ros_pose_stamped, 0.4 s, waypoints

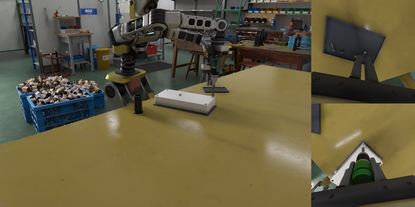R 558 -79 204, 0 0 -100, 87 -50 0, 36. L 436 187 39, 0 -1 -100, -79 -61 0, 10. Base. Camera 976 -1280 490, -51 78 -36, 84 54 0
right_pose: {position: {x: 0.5581, y: -0.0793, z: 0.2037}, orientation: {x: 0.866, y: 0.501, z: 0.001, w: 0.001}}
right_gripper: {position: 0.0364}
left_pose: {position: {x: 0.4361, y: 0.1874, z: 0.0394}, orientation: {x: 0.899, y: -0.439, z: 0.002, w: 0.002}}
left_gripper: {position: 0.0096}
base: {forward: 0.0000, left: 0.0000, turn_left: 0.000}

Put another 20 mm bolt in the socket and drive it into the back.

right_pose: {position: {x: 0.5584, y: -0.0793, z: 0.2008}, orientation: {x: 0.865, y: 0.501, z: 0.002, w: 0.002}}
right_gripper: {position: 0.0265}
left_pose: {position: {x: 0.4360, y: 0.1874, z: 0.0395}, orientation: {x: 0.899, y: -0.439, z: 0.002, w: 0.002}}
left_gripper: {position: 0.0098}
